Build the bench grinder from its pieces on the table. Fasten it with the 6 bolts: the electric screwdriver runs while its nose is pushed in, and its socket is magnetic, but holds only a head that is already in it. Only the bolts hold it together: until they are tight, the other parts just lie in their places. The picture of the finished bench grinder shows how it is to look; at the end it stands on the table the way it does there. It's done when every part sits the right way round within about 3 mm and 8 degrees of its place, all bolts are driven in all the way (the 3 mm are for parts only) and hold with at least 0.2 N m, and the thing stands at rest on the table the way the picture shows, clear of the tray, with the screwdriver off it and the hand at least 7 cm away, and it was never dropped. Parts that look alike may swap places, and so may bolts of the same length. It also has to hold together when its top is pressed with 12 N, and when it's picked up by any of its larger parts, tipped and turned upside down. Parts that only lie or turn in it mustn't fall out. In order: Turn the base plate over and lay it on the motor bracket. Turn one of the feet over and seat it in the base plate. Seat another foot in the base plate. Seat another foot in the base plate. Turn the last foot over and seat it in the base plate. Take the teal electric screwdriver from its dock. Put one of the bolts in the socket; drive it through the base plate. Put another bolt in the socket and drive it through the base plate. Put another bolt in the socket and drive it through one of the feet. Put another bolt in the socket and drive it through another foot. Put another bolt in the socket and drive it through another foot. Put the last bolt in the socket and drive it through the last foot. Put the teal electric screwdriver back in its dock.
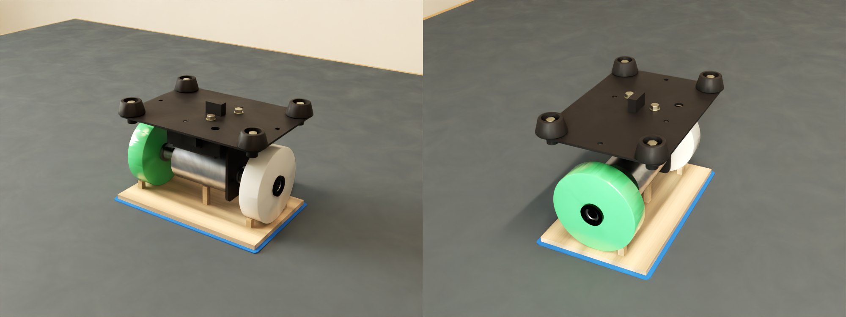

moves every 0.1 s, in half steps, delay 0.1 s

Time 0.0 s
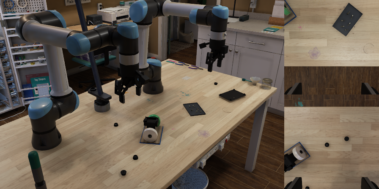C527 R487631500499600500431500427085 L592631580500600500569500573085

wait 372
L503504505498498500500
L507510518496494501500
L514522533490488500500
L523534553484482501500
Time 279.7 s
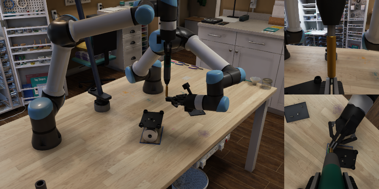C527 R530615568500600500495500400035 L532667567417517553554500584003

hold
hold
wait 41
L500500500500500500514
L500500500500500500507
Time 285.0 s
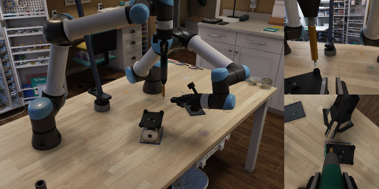C527 R524614563501600500491500400035 L541668566418524552553500585013

R428526438 L534532547481500470500
R428526436 L534532551479500468500
R430526437 L534532549480500466500
R430526439 L534532547480500466500
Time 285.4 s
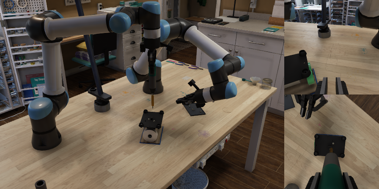C527 R509621550501600501491501400035 L548675576425547547553500585013

R440530449 L534532547479502468500
R456542464 L534530547479502468500
R471544479 L534530547480500466500
R488534490 L534530547480500466500
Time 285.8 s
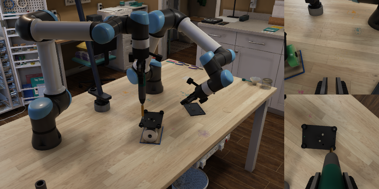C527 R497629540501600501491501400035 L556682586438569538553500585013

R498518498 L532530546481500468500
L534532549481500468500
L534532547480500466500
L536532547480500466500
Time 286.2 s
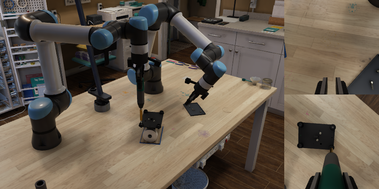C527 R496633539500600500491500400035 L563689597456585527552500585013

R500498500 L534530547480500466500
L534530549480500466500
L536530549480500466500
L536530547481502468500
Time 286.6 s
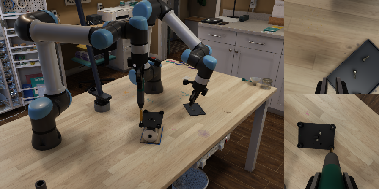C527 R496633539500600500491500400035 L571696607477596513552500586013

L533534544483502469500
L528538539484500473500
L519538530487500479500
L510536514
